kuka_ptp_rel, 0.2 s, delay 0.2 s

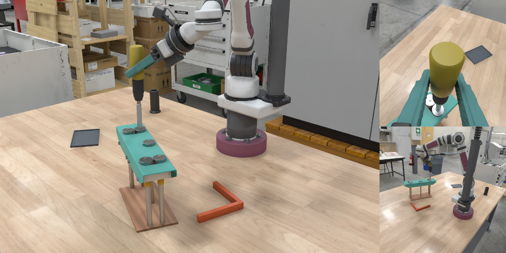R joints -28 16 100 -86 96 -94, 409 -9 338, 31 -77 -56, -92 -38 1, 35. Camera 1021 874 600, -62 -69 -36, -74 67 -2

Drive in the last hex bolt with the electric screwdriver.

PTP_REL {A1 -0.03, A2 -0.01, A3 0.28, A4 0.04, A5 -0.16, A6 0.31}
GRIP(24.8)
